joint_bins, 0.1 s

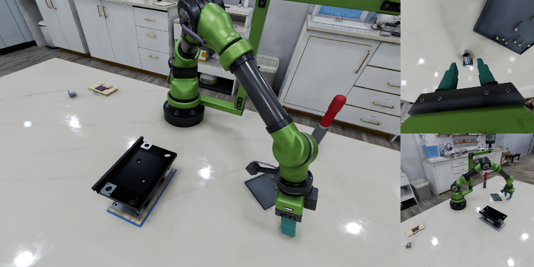R joints -31 45 28 88 -27 43 -35, 320 438 50, 3 31 -95, -99 11 0, 46. Camera 607 294 500, -70 -25 -67, -38 92 6

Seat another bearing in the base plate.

126 132 126 126 127 125 130 95
